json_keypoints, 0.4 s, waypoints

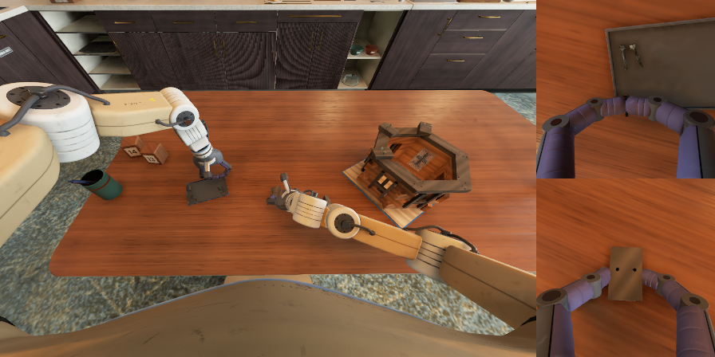R 418 -39 16, 61 25 -75, 38 -92 1, 26, tips 0 -22 145, 0 22 146. L 482 182 29, 3 -12 -99, -26 96 -12, 0, tips 0 7 129, 0 -6 130. Base. Head 0 55. Camera 95 0 581, 57 0 -82, 0 -100 0
{"right": {"points": [344.2, -68.8, 105.6, 409.0, -17.9, 15.4, 426.8, -60.8, 15.9], "thumb": [0.0, -21.6, 145.1], "index": [0.0, 21.5, 145.9]}, "left": {"points": [478.6, 196.0, 147.8, 479.7, 191.6, 27.5, 484.9, 172.5, 29.9], "thumb": [0.0, 7.2, 129.3], "index": [0.0, -6.1, 130.1]}, "base": [0.0, 0.0, 0.000], "head": [0.000, 0.961]}

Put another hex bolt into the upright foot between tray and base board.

{"right": {"points": [343.4, -69.9, 104.3, 411.7, -25.2, 15.0, 424.1, -55.0, 15.3], "thumb": [0.0, -18.6, 144.1], "index": [0.0, 16.6, 144.5]}, "left": {"points": [478.7, 196.0, 149.8, 479.7, 191.6, 29.5, 484.9, 172.5, 31.9], "thumb": [0.0, 4.0, 127.4], "index": [0.0, 1.9, 126.1]}, "base": [0.0, 0.1, 0.000], "head": [0.001, 0.961]}
